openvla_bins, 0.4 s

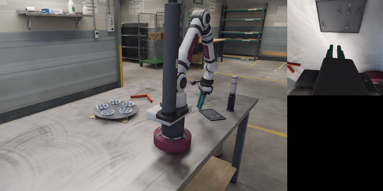R 323 64 1175, -13 88 45, 12 47 -87, 13. Camera 510, -1 -94 -33

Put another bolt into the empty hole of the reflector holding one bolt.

166 151 122 105 138 110 42
